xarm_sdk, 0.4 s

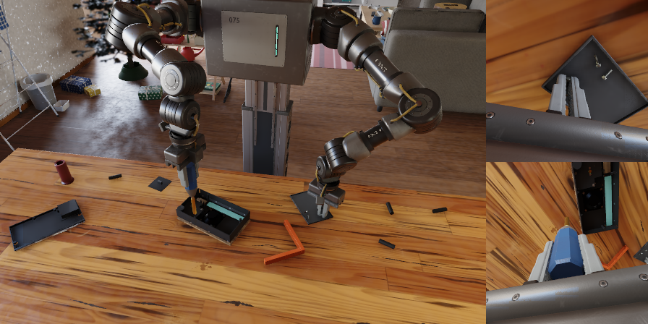R 580 -60 275, -1 -1 -100, -97 26 0, 34. L 358 309 15, 0 0 -100, -40 -92 0, 6. Base. Camera 1221 291 892, -75 -23 -62, -28 96 -2
right.set_servo_cartesian([580.3, -60.3, 275.0, 179.8, -0.4, -105.0])
right.set_gripper_position(264)
left.set_servo_cartesian([358.4, 309.1, 15.0, 179.9, 0.1, -23.6])
left.set_gripper_position(47)
base.move(0.0, 0.0, 0.0)

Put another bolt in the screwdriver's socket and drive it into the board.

right.set_servo_cartesian([580.0, -60.2, 276.1, 179.8, -0.4, -105.0])
right.set_gripper_position(0)
left.set_servo_cartesian([359.3, 296.1, 19.3, 179.9, 0.1, -23.6])
left.set_gripper_position(27)
